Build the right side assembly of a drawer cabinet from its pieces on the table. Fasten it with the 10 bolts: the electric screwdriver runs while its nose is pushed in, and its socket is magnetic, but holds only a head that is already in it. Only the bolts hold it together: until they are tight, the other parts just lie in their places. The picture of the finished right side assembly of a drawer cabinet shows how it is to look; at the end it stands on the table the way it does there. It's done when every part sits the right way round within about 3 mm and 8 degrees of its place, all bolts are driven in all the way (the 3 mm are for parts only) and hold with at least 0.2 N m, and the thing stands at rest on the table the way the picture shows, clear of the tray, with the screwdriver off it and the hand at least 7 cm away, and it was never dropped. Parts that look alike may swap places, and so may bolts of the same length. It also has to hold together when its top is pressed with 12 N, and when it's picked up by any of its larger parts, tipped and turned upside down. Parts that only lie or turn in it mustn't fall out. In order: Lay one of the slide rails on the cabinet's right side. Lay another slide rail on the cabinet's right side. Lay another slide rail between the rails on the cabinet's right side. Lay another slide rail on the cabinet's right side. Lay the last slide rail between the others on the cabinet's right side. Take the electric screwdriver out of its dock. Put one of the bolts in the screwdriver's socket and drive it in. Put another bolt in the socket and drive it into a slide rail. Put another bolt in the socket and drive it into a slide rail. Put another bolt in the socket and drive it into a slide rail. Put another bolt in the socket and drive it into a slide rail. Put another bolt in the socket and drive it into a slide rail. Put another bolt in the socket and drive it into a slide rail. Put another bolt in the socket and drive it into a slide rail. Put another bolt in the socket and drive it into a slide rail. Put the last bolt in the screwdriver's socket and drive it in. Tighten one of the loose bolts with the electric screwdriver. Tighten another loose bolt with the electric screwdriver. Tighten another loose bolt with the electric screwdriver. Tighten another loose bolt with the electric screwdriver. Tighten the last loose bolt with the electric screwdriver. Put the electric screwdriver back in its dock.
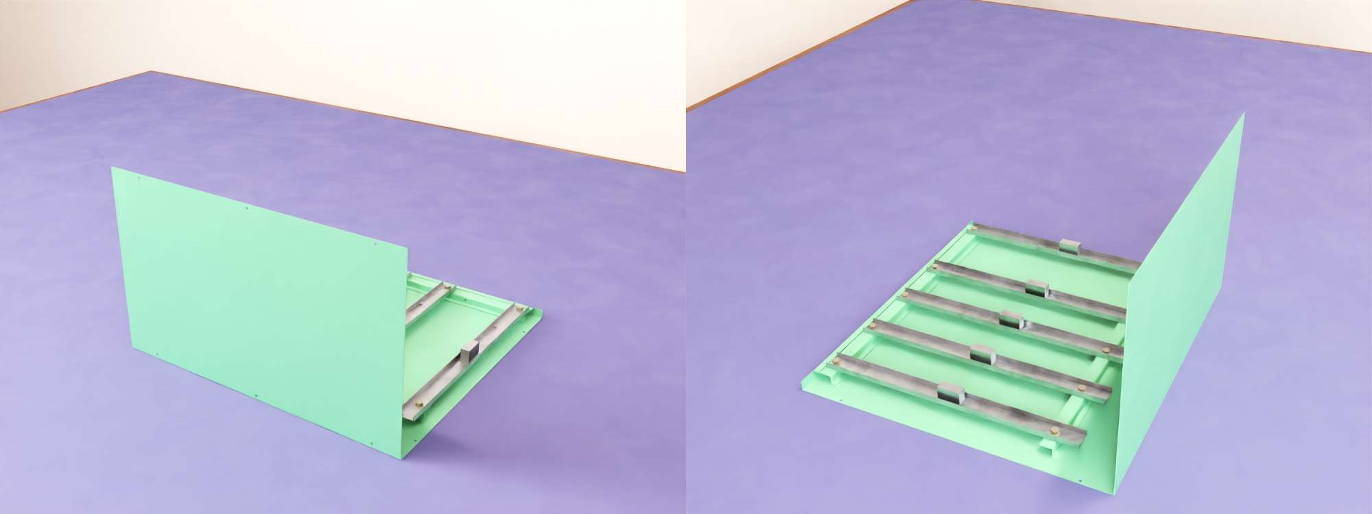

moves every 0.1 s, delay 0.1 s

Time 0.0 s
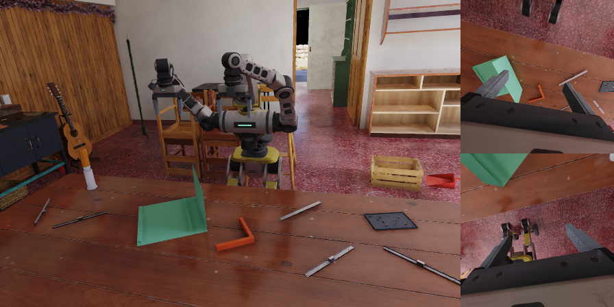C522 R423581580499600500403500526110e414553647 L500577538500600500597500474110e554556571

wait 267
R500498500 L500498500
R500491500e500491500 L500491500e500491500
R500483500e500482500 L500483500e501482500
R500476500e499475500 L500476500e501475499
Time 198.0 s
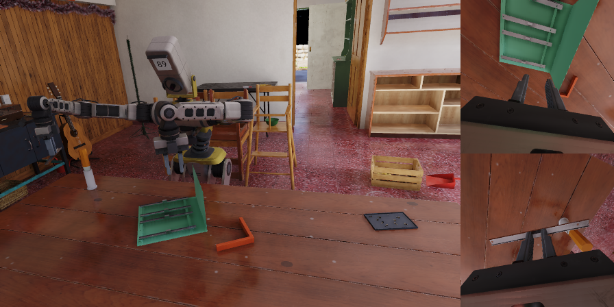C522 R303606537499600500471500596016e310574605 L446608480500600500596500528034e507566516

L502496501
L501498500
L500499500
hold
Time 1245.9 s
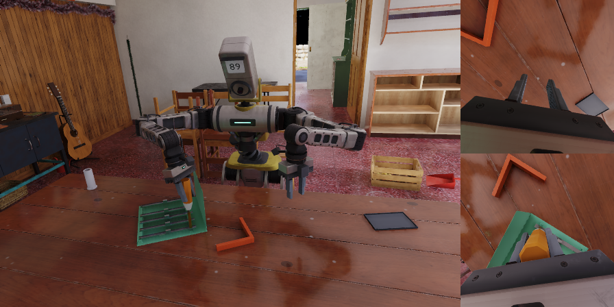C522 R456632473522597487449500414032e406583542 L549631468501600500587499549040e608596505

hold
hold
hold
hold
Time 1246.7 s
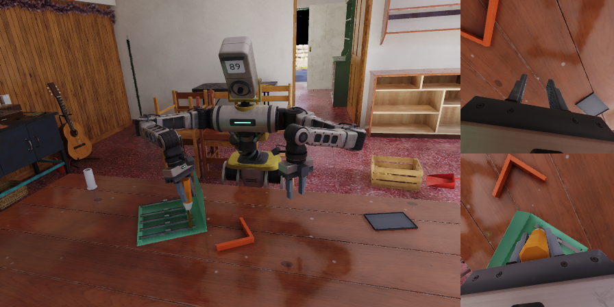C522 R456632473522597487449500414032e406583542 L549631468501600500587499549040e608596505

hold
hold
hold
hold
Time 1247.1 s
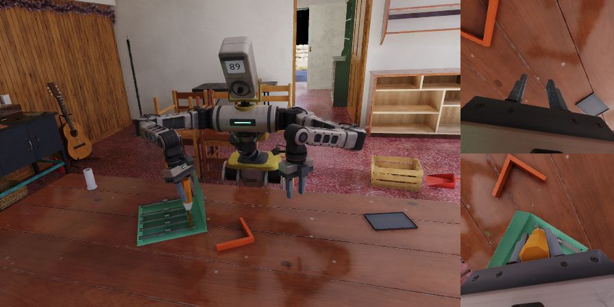C522 R456632473522597487449500414032e406583542 L549631468501600500587499549040e608596505

hold
hold
hold
hold
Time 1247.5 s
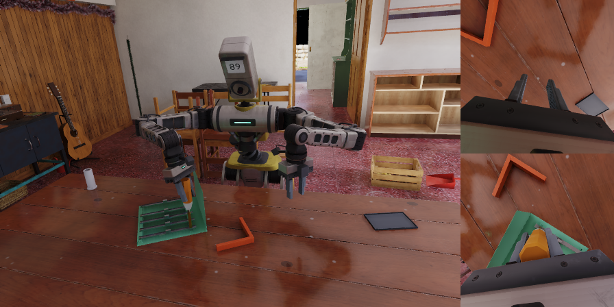C522 R456632473522597487449500414032e406583542 L549631468501600500587499549040e608596505

hold
hold
R498501499500500498500
R495501498501500495500
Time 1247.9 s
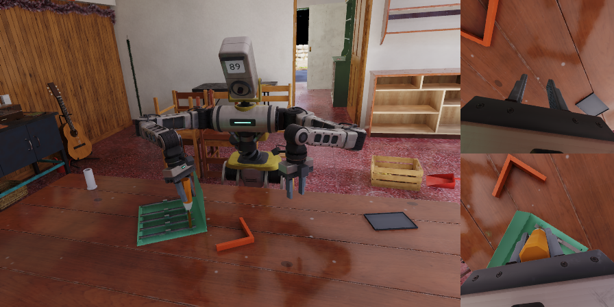C522 R456632473522597487449500414032e406583542 L549631468501600500587499549040e608596505

R491502497502500491500
R486502496503500486500
R483503495504500484500
R483503494504500483500
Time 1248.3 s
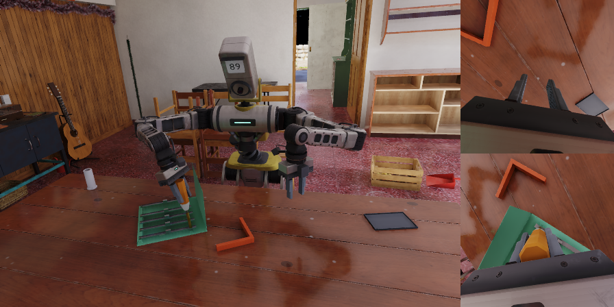C522 R452632472534593490450509414032e404586543 L549631468501600500587499549040e608596505

R484505495504500484500
R484506495504501484500
R487505496504500486500
R490503497503500490500
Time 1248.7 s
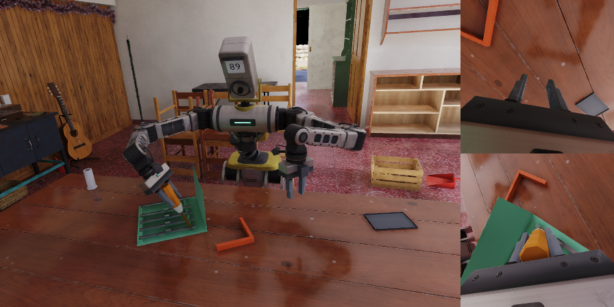C522 R444633469556583496454527415032e404593543 L549631468501600500587499549040e608596505

R494500498501500495500
R496496499
R494492498499500502500
R491491497499500505500
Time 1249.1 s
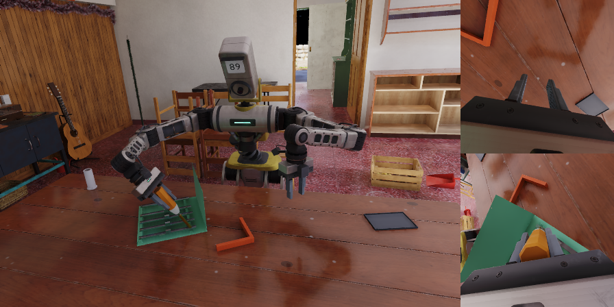C522 R441634468564577498457533416032e405594542 L549631468501600500587499549040e608596505

R492494498499500504500
hold
hold
R500499500
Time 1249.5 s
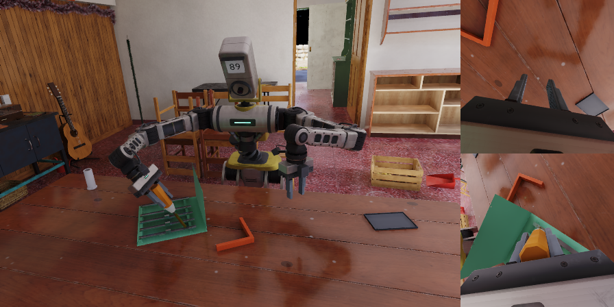C522 R438632468560580497455530416032e406593542 L549631468501600500587499549040e608596505

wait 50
R499498500500500501500
R497497499499501502500
R494495498499502504500
R486493496498503509500
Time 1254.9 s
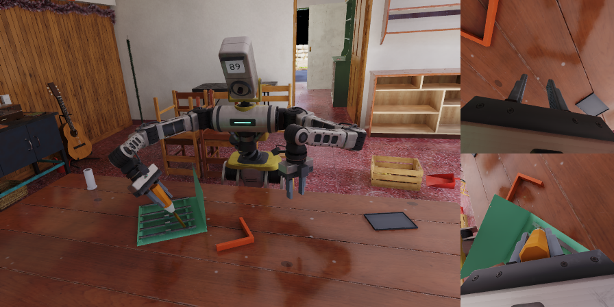C522 R438631467559581496454529416032e406592542 L549631468501600500587499549040e608596505

R478492494496504513500
R471492491496506514500
R466493490497507515500
R466494490497507515500
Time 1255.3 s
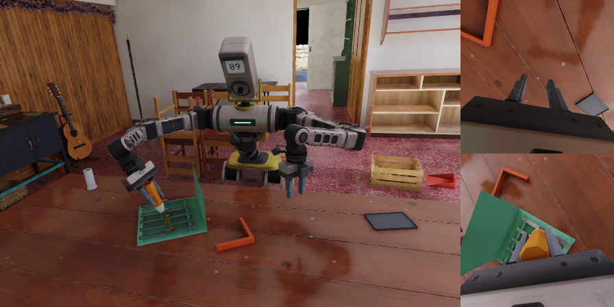C522 R427628464542590488444515419032e405586543 L549631468501600500587499549040e608596505

R467496491497506515500
R471498493498505512500
R478500494499504508500
R488502497500503504500
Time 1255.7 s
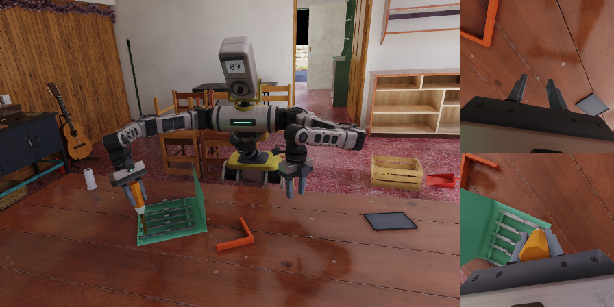C522 R415627461524596483436502423032e406583542 L549631468501600500587499549040e608596505

R496503499
R500502500
R501501500
hold
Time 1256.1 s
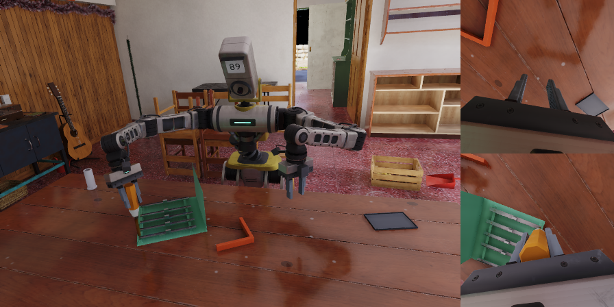C522 R412629460520596482434500425032e406583541 L549631468501600500587499549040e608596505

hold
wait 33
R500500500
R499502500
R499503501
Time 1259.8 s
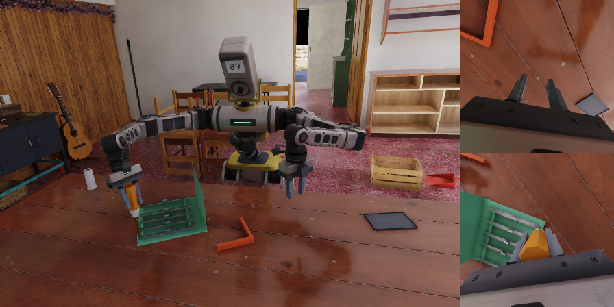C522 R412630460520596482434500425032e406584541 L549631468501600500587499549040e608596505

R500503501
R500502500
R500502500
R500503500
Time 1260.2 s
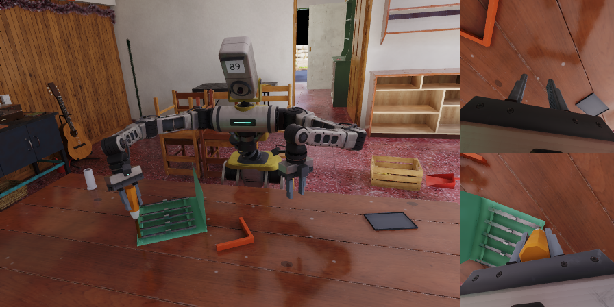C522 R411631460520596482434500425032e406584542 L549631468501600500587499549040e608596505

R500499500
hold
hold
hold
